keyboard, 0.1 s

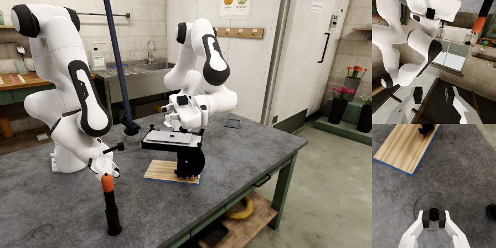R -273 542 737, 62 77 14, 26 -3 -96, 14. L -68 296 768, -95 8 -30, 31 19 -93, 37. Camera 649, 1 41 91, 100 -2 0

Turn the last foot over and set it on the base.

R> d6 r16 s1 k1 q2 l5 x6 L> a6 f2 s2 i4 j3
